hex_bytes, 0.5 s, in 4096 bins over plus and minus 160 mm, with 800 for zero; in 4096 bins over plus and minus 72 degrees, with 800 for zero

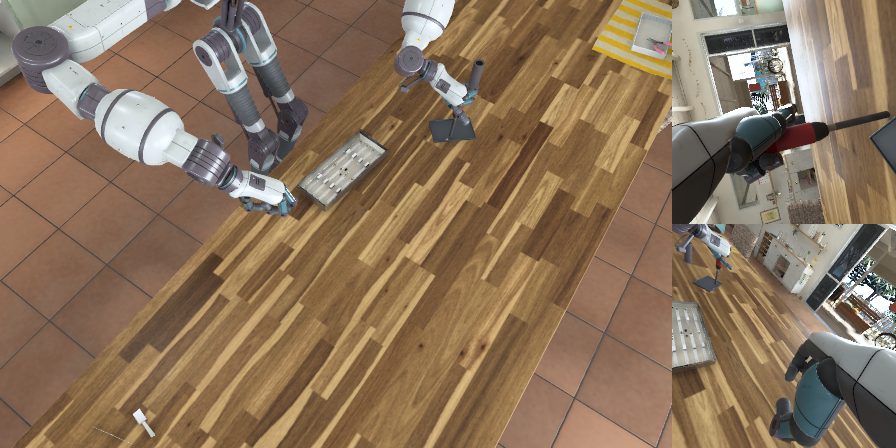R -168 1184 745, 0 100 0, 100 0 -8, 17, tips 25 32 133, 26 85 135, 9 55 93. L 448 1268 1240, 84 40 35, -41 6 91, 0, tips 85 -117 98, 31 -41 84, 7 -42 71. Base. Camera 1469, 0 86 51, 100 0 0

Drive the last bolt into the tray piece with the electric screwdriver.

800800800800800800DAD8008008008008008008008008008308028227FF80A7FAFFF800800800800800800800800800800800800
